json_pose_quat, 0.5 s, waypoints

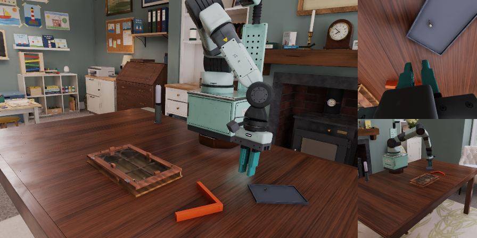R 318 325 74, 13 -1 -99, 6 100 0, 18. Camera 949 649 395, -70 -67 -25, -70 71 3
{"arm": {"position": [0.318, 0.325, 0.074], "rotation": [0.067, 0.030, 0.997, -0.002], "gripper": 0.018}}

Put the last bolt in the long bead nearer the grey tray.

{"arm": {"position": [0.280, 0.364, 0.035], "rotation": [0.001, -0.036, 0.999, -0.002]}}
